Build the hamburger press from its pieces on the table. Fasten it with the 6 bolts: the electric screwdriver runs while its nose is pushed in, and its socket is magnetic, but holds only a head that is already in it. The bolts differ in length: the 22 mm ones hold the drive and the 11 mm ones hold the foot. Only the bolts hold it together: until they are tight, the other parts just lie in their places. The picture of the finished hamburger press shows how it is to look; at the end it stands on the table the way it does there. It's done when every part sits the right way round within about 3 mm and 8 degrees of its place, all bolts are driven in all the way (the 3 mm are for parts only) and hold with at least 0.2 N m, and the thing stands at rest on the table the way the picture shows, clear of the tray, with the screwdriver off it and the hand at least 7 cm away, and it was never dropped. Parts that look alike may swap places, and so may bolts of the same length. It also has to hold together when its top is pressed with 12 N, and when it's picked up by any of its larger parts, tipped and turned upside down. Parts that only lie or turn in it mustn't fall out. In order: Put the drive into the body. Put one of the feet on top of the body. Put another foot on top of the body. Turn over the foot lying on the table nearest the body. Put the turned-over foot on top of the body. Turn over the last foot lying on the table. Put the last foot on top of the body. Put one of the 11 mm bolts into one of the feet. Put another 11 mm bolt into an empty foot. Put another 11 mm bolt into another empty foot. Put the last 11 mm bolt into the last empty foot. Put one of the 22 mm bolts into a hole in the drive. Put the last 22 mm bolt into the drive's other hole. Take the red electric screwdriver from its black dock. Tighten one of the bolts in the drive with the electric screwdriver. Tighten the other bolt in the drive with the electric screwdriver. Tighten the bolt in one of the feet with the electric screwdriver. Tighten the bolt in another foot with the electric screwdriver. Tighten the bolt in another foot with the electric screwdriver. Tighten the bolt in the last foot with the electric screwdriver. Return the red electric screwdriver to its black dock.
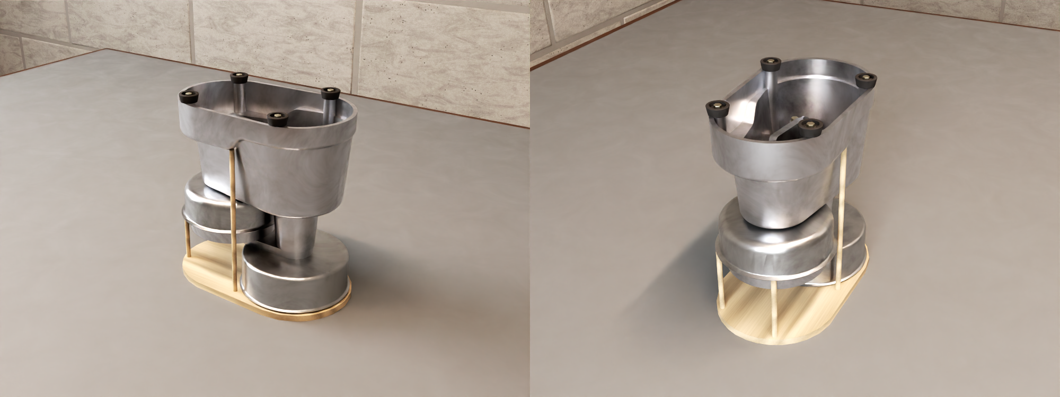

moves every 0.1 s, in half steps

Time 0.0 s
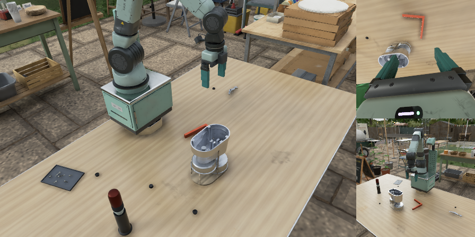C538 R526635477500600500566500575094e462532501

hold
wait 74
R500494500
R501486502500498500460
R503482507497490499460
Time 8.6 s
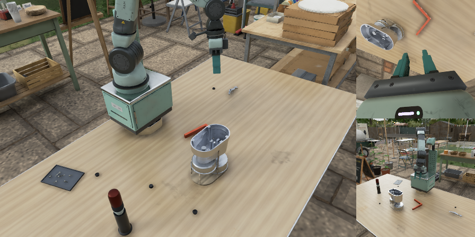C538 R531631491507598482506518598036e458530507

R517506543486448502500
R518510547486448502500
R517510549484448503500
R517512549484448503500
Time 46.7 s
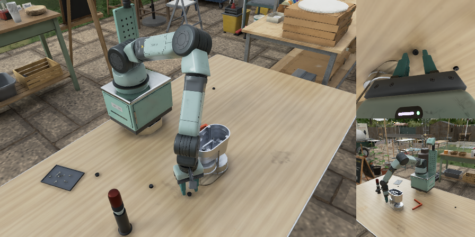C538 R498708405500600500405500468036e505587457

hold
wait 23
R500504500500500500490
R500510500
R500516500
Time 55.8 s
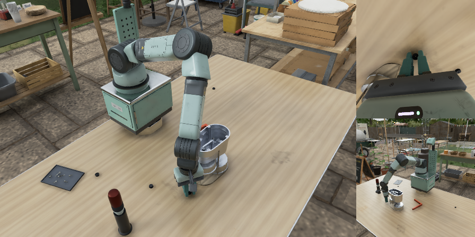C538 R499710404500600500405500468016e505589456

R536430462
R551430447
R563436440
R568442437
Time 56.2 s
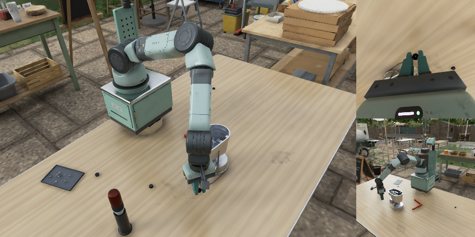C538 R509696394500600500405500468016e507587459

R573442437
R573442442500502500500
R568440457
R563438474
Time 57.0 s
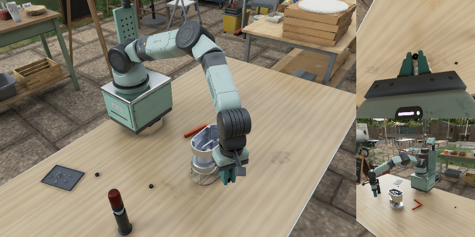C538 R529671389500600500405500469016e508584463

R465472599
R457478602501502502500
R458486593
R462492578
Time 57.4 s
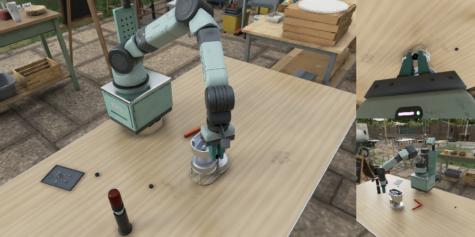C538 R521667409500600499404500470016e508569479

R471496559
R480500539
R489502520
hold
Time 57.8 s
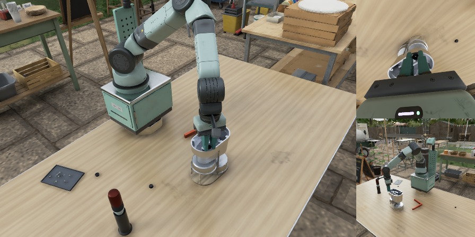C538 R517666418500600500405500470016e506563486

hold
hold
hold
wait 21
R500504500
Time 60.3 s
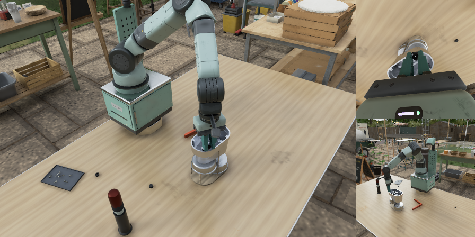C538 R517666418500600500405500470016e506563486

R501506502
R501508502
R502506499
R500506500
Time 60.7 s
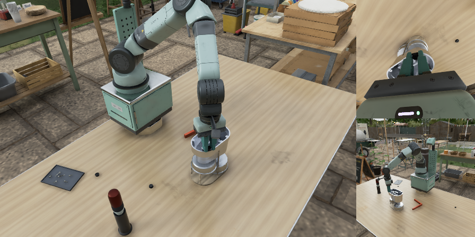C538 R517668418500600500405499470016e506564485

hold
R500504500
hold
R500502500
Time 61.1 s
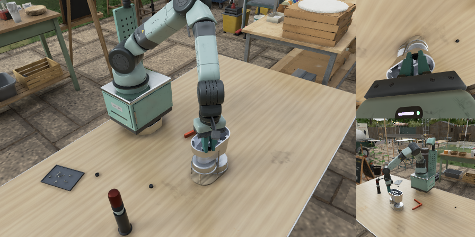C538 R517669418500600500405500470016e507564485

R500502500500500500515
R500502500500500500507
hold
hold
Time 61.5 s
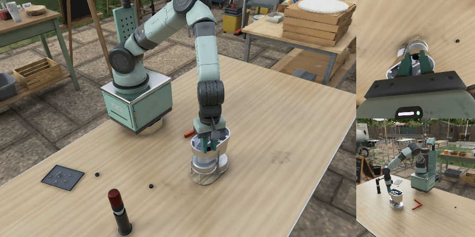C538 R517669418500600500405500470023e507564485

hold
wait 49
R500494500
R500482500
R488474497500502500513
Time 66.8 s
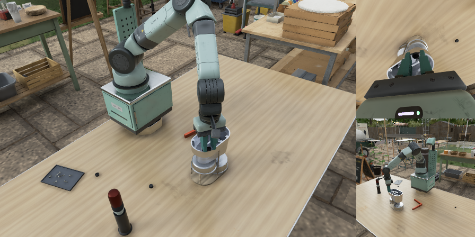C538 R517667418500600500405500470023e506564485

R466470493500504500500
R438474488500508500500
R413484486500512500500
R395496485500516500500
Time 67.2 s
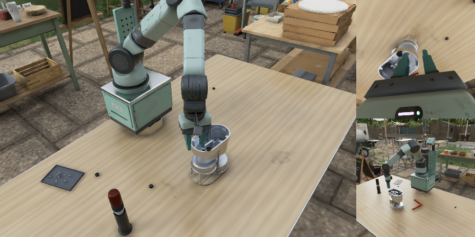C538 R505662416500600500403500476036e501558484

R390504487500516500500
R387508491500514500500
R387512497500512500500
R391516500501510502500
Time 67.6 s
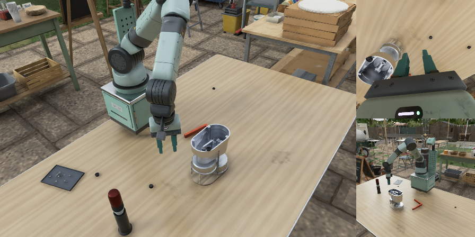C538 R479664414500600500401500487036e493554477

R394518503501510502500
R391522506500512500500
R390524509500512500500
R395526514500510500500
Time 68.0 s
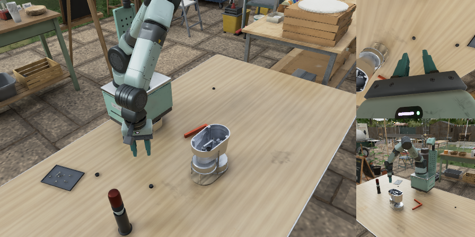C538 R456669416500600500400500495036e485553468

R395530515500510500500
R393534519501510502500
R397536524501512502500
R400540526498512501500
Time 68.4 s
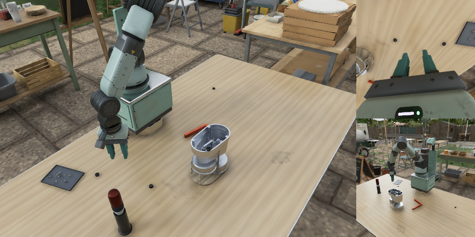C538 R434676420500600500400500503036e473554457

R404546529498512501500
R409552531500512500500
R411558531500512500500
R418568532501514502500
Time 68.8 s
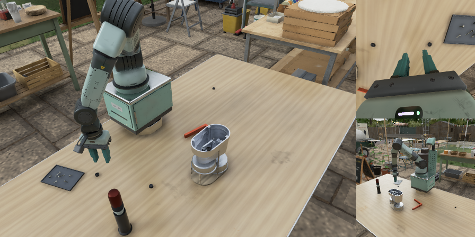C538 R415688427500600500401500512036e457559444

R430574529501514502500
R443578525500510500500
R462572519500506500500e445560454
R481558511500504500500
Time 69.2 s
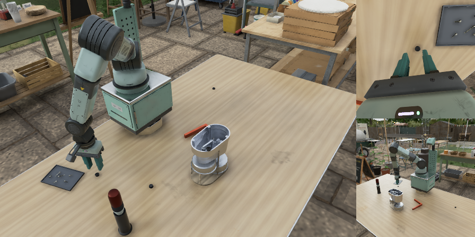C538 R405702431500600500402500518036e441570433

R491542504
R496526500
R498512501
hold
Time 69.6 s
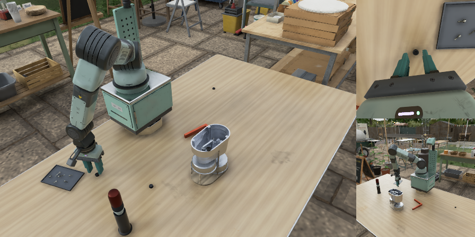C538 R404709432500600500402500519036e439576429

hold
hold
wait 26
R500502500500500500490
R500510500
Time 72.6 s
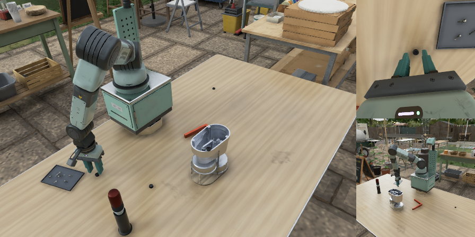C538 R404709432500600500402500519027e439576429

R500516500
R500518500
R499516498
R499514498
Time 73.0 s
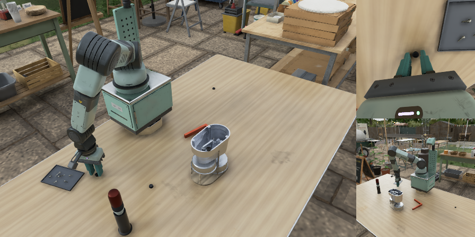C538 R404712432500600500402500519026e439580428

R500510500
R500508500
R500508500
hold
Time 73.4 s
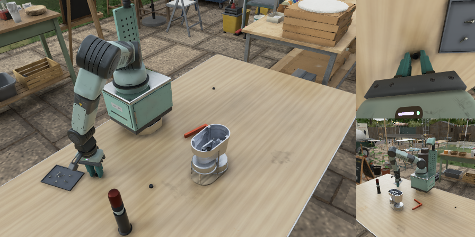C538 R404714432500600500402500519026e438582427

R500502500
hold
R500500500500500500474
hold
hold
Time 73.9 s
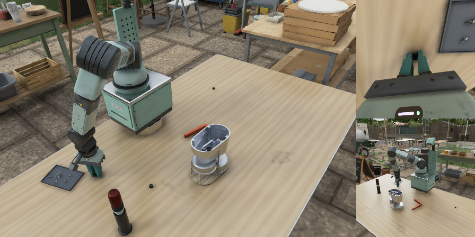C538 R404714432500600500402500519016e438582427

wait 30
R500498500
R500488500
R502470499
R508446499
